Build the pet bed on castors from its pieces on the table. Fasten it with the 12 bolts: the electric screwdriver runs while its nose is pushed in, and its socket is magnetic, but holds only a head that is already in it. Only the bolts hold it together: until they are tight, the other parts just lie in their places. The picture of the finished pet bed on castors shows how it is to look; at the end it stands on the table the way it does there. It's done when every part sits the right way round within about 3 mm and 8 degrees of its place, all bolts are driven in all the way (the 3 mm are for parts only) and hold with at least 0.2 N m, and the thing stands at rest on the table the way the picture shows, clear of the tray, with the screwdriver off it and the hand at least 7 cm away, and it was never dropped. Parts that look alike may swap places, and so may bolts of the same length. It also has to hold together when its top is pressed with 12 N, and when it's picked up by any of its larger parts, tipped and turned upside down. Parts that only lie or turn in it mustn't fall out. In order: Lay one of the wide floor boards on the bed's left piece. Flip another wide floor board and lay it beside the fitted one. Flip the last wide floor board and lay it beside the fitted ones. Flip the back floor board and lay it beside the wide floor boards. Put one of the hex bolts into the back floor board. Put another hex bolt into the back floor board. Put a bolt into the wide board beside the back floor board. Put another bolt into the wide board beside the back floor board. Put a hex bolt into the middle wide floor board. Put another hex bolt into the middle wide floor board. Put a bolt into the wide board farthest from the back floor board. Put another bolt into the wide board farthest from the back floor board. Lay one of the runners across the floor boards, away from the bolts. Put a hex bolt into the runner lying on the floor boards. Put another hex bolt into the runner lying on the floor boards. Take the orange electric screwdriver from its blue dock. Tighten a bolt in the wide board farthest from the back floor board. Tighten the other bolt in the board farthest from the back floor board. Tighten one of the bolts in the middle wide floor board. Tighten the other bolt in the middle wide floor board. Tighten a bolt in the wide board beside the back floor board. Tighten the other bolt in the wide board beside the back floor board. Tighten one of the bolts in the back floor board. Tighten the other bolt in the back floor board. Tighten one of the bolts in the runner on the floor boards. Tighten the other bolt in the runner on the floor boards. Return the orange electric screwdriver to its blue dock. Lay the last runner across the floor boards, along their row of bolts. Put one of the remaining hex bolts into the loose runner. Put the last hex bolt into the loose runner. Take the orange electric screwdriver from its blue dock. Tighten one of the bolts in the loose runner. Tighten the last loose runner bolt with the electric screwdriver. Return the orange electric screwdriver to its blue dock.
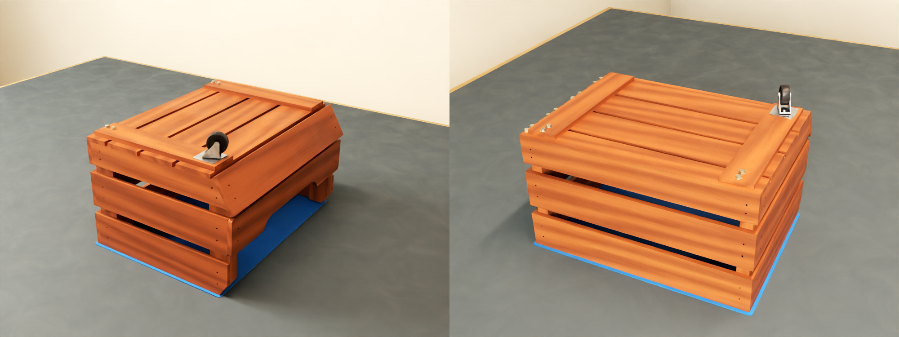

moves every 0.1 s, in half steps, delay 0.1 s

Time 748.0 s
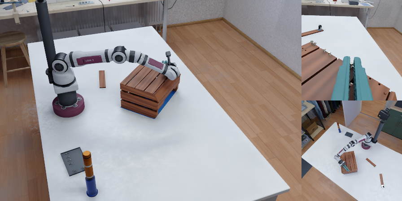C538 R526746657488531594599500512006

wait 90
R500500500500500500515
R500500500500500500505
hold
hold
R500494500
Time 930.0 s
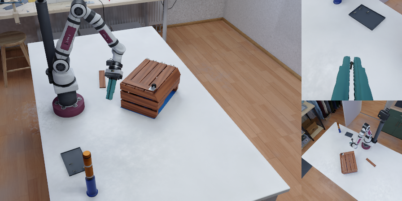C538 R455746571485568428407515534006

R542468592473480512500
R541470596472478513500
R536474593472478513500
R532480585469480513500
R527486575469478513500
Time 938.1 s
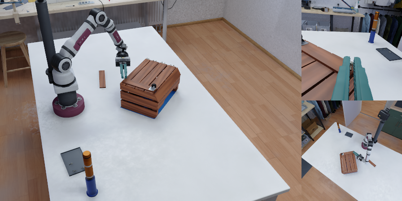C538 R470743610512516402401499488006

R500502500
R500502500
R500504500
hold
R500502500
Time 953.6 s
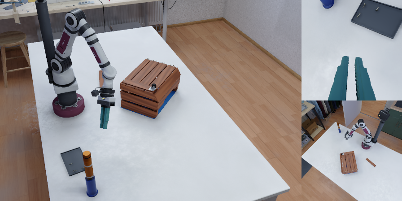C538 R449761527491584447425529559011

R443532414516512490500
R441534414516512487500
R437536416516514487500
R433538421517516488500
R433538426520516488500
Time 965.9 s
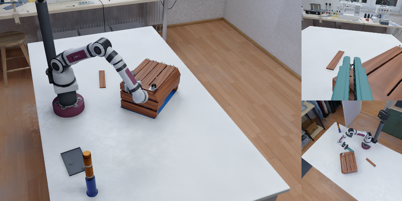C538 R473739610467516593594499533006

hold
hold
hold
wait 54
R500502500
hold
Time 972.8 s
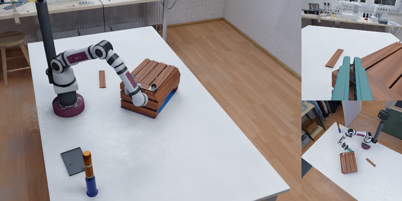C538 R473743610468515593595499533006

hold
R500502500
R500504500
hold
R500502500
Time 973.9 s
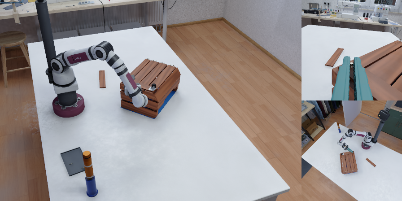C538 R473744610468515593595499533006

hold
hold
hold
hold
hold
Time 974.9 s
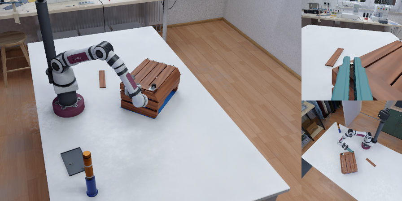C538 R473744610468516593595499533006

hold
hold
hold
hold
hold
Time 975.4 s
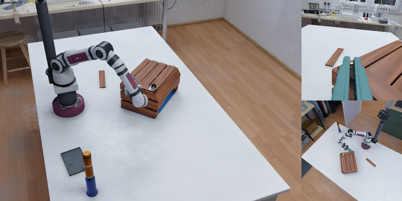C538 R473744610468515593595499533006

hold
hold
hold
hold
hold
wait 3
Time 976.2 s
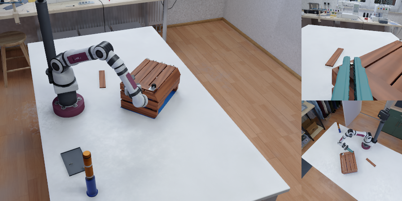C538 R473744610468515593595499533006

hold
hold
hold
hold
hold
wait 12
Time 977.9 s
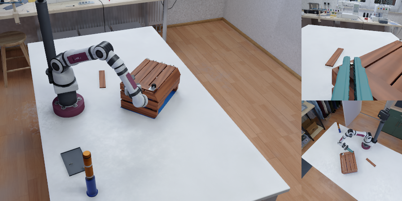C538 R473744610468516593595499533006

hold
hold
hold
hold
hold
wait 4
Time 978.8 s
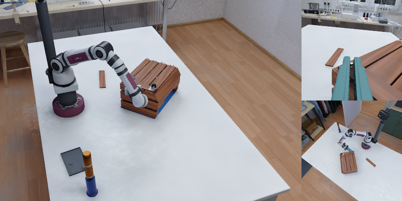C538 R473744610468516593595499533006

hold
hold
hold
hold
hold
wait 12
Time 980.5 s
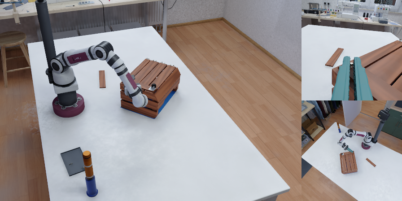C538 R473744610468515593595499533006

hold
hold
hold
hold
hold
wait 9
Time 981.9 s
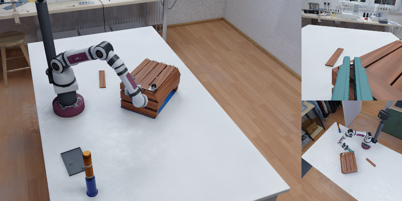C538 R473744610468515593595499533006

hold
hold
hold
hold
hold
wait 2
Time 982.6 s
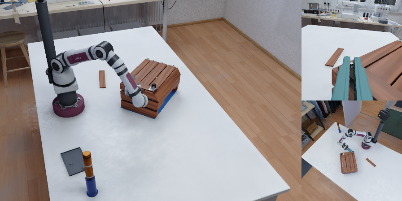C538 R473744610468515593595499533006

hold
hold
hold
hold
hold
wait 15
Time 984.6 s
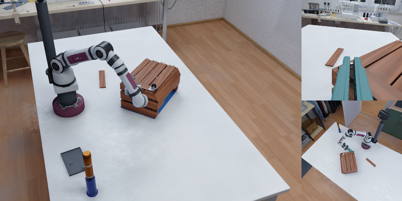C538 R473744610468515593595499533006

hold
hold
hold
hold
hold
hold
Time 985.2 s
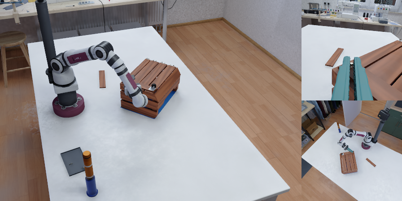C538 R473744610468516593595499533006

hold
hold
hold
hold
hold
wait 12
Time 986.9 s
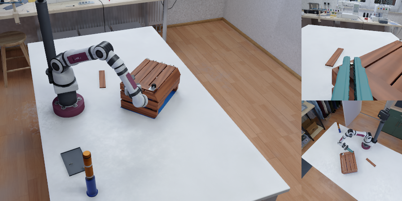C538 R473744610468515593595499533006

hold
hold
hold
hold
hold
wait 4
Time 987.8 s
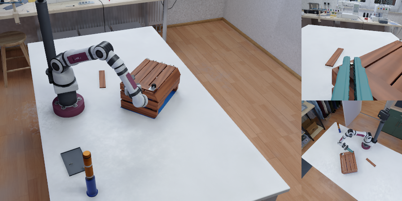C538 R473744610468515593595499533006

hold
hold
hold
hold
hold
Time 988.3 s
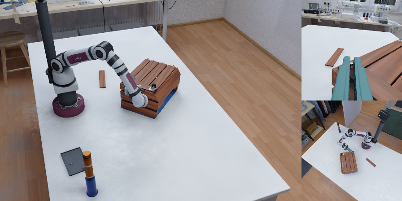C538 R473744610468516593595499533006

hold
hold
hold
hold
hold
hold
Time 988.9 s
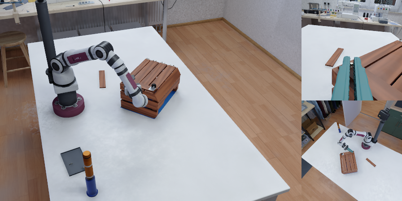C538 R473744610468515593595499533006

hold
hold
hold
hold
hold
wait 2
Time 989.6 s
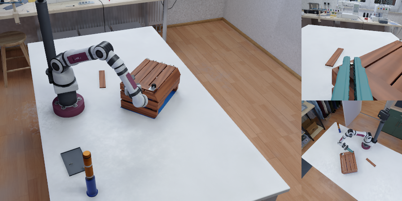C538 R473744610468515593595499533006

hold
hold
hold
hold
hold
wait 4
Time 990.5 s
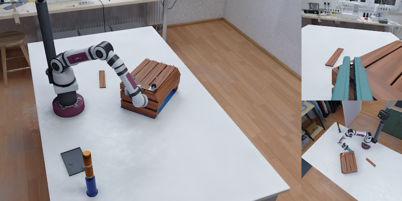C538 R473744610468515593595499533006

hold
hold
hold
hold
hold
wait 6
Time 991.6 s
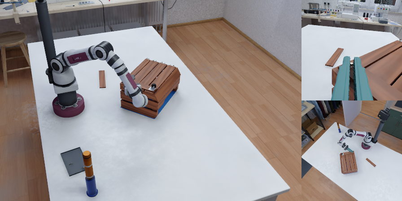C538 R473744610468515593595499533006

hold
hold
hold
hold
hold
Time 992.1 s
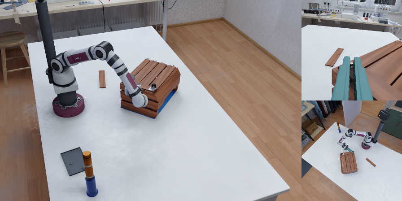C538 R473744610468515593595499533006

hold
hold
hold
hold
hold
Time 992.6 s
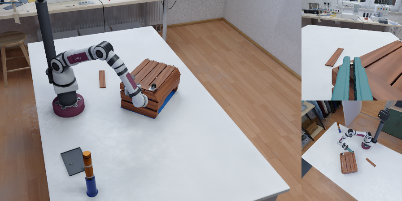C538 R473744610468516593595499533006

hold
hold
hold
hold
hold
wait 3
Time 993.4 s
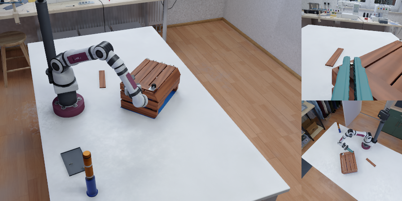C538 R473744610468515593595499533006

hold
hold
hold
hold
hold
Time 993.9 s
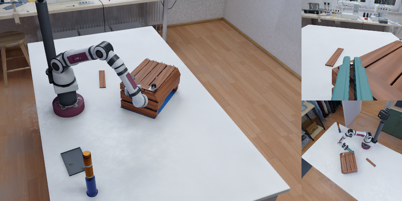C538 R473744610468515593595499533006

hold
hold
hold
hold
hold
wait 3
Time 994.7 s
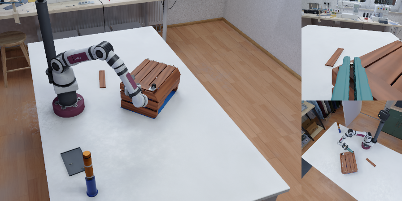C538 R473744610468515593595499533006

hold
hold
hold
hold
hold
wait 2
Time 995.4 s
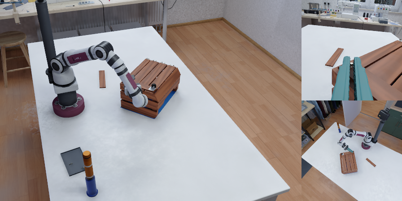C538 R473744610468515593595499533006

hold
hold
hold
hold
hold
hold
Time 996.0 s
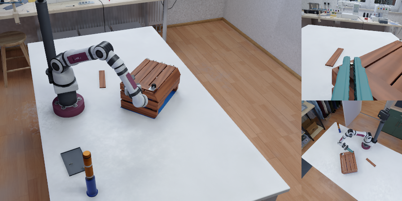C538 R473744610468515593595499533006

hold
hold
hold
hold
hold
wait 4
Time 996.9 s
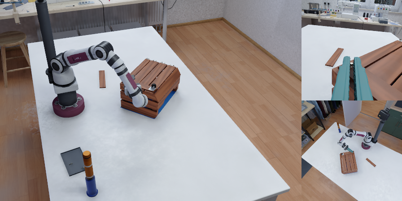C538 R473744610468515593595499533006

hold
hold
hold
hold
hold
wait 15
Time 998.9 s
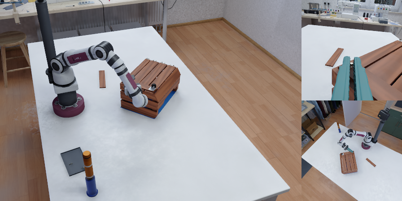C538 R473744610468516593595499533006

hold
hold
hold
hold
hold
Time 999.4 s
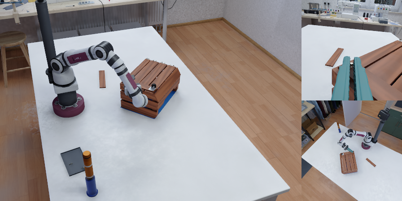C538 R473744610468515593595499533006

hold
hold
hold
hold
hold
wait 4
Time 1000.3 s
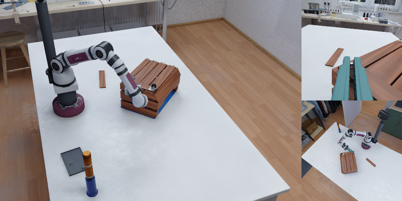C538 R473744610468515593595499533006

hold
hold
hold
hold
hold
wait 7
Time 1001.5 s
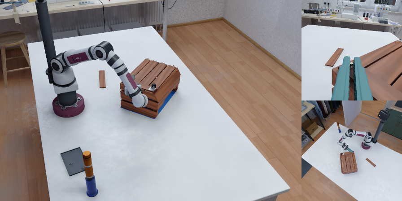C538 R473744610468516593595499533006

hold
hold
hold
hold
hold
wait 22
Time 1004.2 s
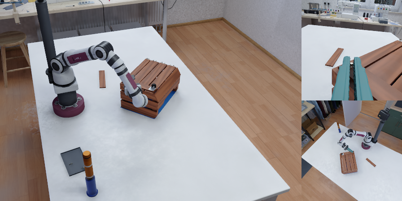C538 R473744610468515593595499533006

hold
hold
hold
hold
hold
hold
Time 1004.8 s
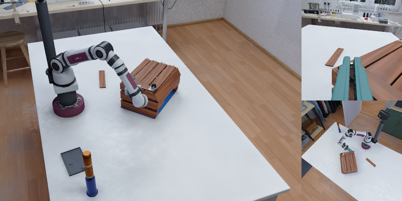C538 R473744610468515593595499533006

hold
hold
hold
R500500500500500500514
R500500500500500500505
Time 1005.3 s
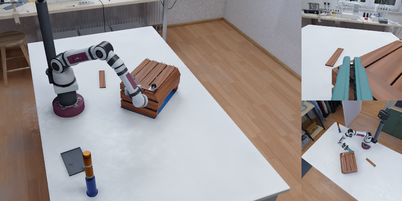C538 R473744610468515593595499533006

hold
hold
hold
R496490499498498499500
R488476496498494496511
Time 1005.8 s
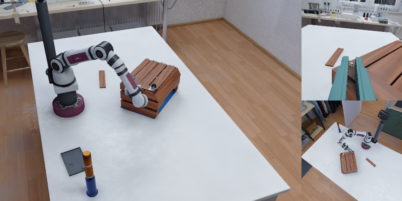C538 R473744610468516593595499533011

R474474484497486495500
R459482475495476491523
R450488470494468488500
R449492467494464488515
R455500467496460489500
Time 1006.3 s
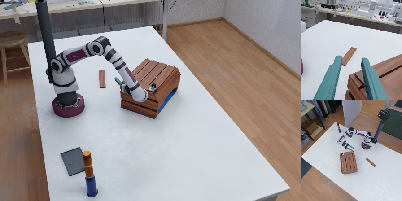C538 R464739605454522586587494549041

R460506463496460489511
R464510458495460491500
R465512454495460491500
R467516448495460491500
R471518441495460491500
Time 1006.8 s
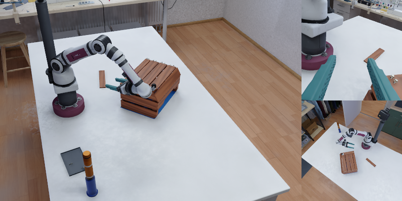C538 R454741594430531565565489575056

R474518433495460491500
R478518428495458491500
R480516420495458491500
R481514415493458492500
R481512408493460492500
